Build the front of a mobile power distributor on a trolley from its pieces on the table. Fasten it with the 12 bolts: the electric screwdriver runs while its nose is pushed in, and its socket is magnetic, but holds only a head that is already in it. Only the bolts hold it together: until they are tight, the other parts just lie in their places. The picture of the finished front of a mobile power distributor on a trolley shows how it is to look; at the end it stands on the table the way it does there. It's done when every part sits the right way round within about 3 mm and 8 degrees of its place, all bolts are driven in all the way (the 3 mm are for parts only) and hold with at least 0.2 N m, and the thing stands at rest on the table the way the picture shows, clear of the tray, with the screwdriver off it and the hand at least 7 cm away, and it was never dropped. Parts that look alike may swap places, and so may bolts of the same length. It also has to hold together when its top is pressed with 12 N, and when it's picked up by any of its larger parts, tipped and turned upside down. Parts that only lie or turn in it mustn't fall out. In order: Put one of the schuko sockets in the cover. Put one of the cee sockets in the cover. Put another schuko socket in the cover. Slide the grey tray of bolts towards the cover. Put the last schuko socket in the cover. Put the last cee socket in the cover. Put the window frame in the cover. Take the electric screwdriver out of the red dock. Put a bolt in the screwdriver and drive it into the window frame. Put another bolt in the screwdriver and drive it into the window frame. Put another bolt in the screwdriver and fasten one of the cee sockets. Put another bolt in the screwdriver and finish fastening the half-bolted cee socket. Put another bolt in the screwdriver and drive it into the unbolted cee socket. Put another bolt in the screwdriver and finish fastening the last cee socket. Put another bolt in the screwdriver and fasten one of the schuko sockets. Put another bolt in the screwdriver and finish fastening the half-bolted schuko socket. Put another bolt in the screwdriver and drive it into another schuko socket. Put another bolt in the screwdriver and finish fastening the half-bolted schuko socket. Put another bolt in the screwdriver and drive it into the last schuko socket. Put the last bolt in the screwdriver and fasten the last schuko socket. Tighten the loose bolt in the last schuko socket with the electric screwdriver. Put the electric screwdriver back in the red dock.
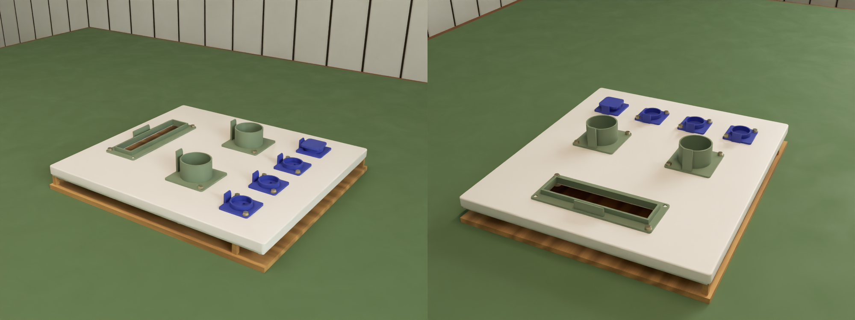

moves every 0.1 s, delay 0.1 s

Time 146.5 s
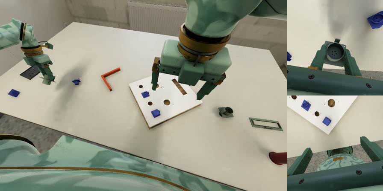C558 R519562291501600499596499474110e591515283 L372604344495597475590493457037e374537293 E515558

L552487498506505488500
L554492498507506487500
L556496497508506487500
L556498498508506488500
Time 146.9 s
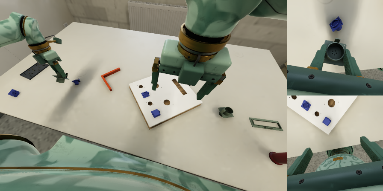C558 R519562291501600499596499473110e591515283 L395601343510598485584484448038e371536288 E515558

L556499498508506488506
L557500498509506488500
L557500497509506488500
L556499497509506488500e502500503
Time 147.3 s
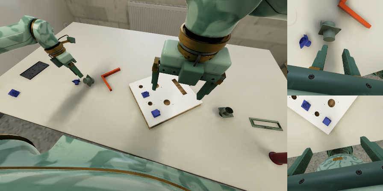C558 R519562291501600499596499473110e591515283 L418602343524597496575478438034e371538288 E515558

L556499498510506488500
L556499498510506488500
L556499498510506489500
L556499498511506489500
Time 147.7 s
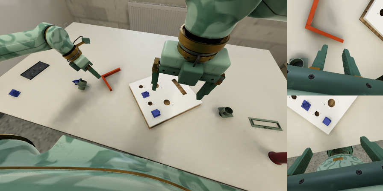C558 R519563292501600499596499473110e591515283 L442602342539592506566477428034e374539291 E515558

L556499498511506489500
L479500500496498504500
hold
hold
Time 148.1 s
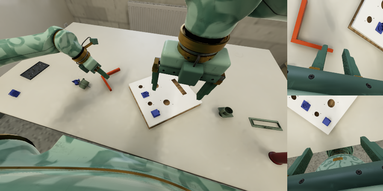C558 R519563292501600499596499473110e591515283 L442602342540591507565477428034e373539291 E515558

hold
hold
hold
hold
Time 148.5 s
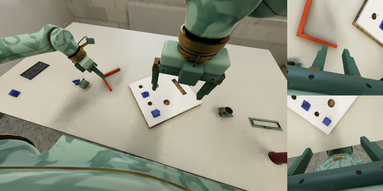C558 R519563292501600499596499474110e591515283 L443603342540592507565477428034e374540291 E515558

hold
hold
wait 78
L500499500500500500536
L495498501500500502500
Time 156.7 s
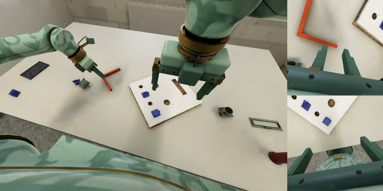C558 R519563292501600499596499474110e591515283 L443603342540592507565477428042e374540291 E515558

L487497503499500505500
L477497507498500509500
L467498510498500513500
L461500513498500516500
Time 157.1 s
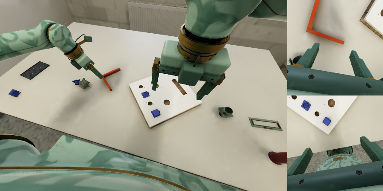C558 R519563292501600499596499473110e591515283 L433601345528596505567484428070e374538292 E515558

L457503515498500518500
L460504515498500517500
L466504512498500515500
L478502507499500510500
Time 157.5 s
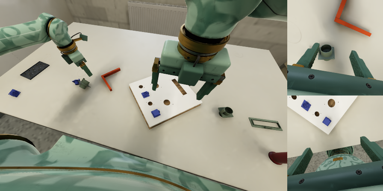C558 R519563292501600499596499473110e591515283 L416602351505600502570498428070e376538295 E515558

L491501502
L498500500500500502500
hold
hold
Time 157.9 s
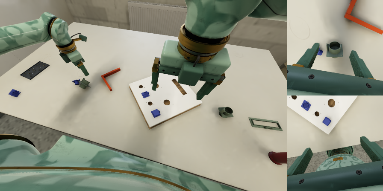C558 R519563292501600499596499474110e591515283 L414603352501600501570500428070e377537296 E515558

hold
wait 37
L500499500500500500491
L500500500496498503500
L500502499489496508500e517495520
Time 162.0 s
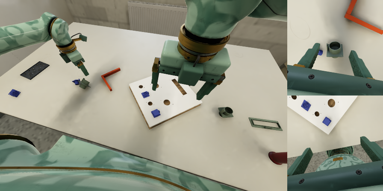C558 R519563292501600499596499474110e591515283 L414603352500600501570500429061e378537297 E515558

L499505499482493513500
L498505500477492517500
L498506500476491520500
L499507500477491521500
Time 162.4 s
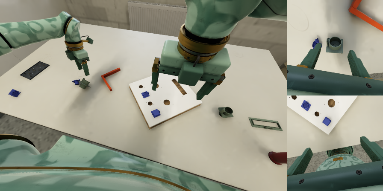C558 R519563292501600499596499473110e591515283 L413603352482594472577496437061e395536313 E515558

L499509500480493518500
L500511501485495513500
L500512500492497508500
L500512499497499504500
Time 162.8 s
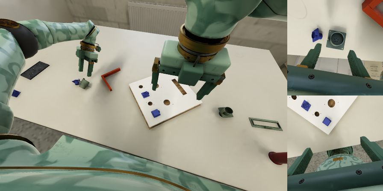C558 R519563292501600499596499473110e591515283 L414607353466577446584499445061e416541322 E515558

L500509499
L500504500500501501500
L500500500
hold
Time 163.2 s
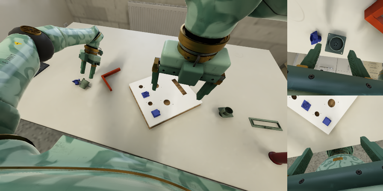C558 R519563292501600499596499474110e591515283 L414610353464575445584501445061e418543323 E515558

hold
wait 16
L500500499
L498503497
L496507494
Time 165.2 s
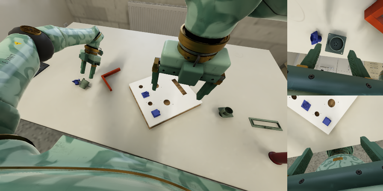C558 R519563292501600499596499474110e591515283 L414610353463575445584501445061e417543322 E515558

L494510492
L493513490
L494512490
L495510492
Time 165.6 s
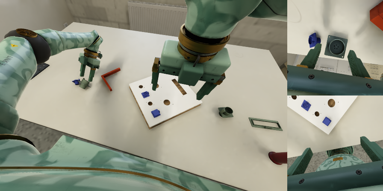C558 R519563292501600499596499474110e591515283 L411615349463575445584501445061e413545321 E515558

L496507494
L497505495
L499502497500500499500
hold
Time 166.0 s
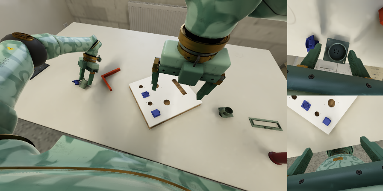C558 R519563292501600499596499473110e591515283 L410618347463575445584501445061e411546320 E515558

hold
L500499500500500500480
hold
hold
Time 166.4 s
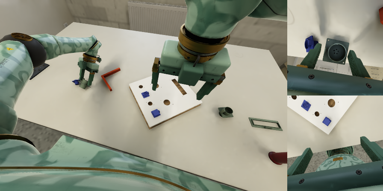C558 R519563292501600499596499473110e591515283 L410618347464576445584500445044e411546320 E515558

hold
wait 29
L501495499
L503488499500501499500
L508480499499503496500
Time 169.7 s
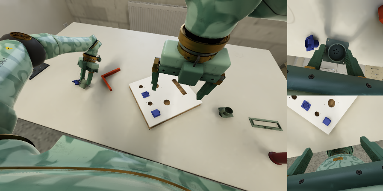C558 R519563292501600499596499473110e591515283 L411616347464576446583500445044e410545320 E515558

L515474499497506492500
L524470498495509488500
L532470498494512484500
L540473497494516481500
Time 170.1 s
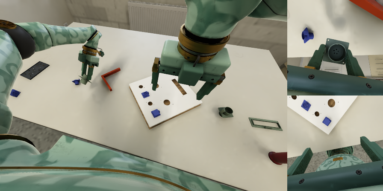C558 R519563292501600499596499473110e591515283 L419604347470578446574483435044e409536320 E515558

L545478497494518478500
L549485496494520476500
L552492497494521475500
L553497497495522474500
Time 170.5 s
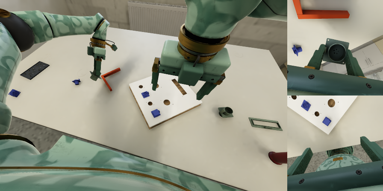C558 R519563292501600499596499474110e591515283 L439598346481582446541456420044e414533322 E515558

L554500497496522473500
L554501496497523473500
L554501496498523474500
L555501497499523473500
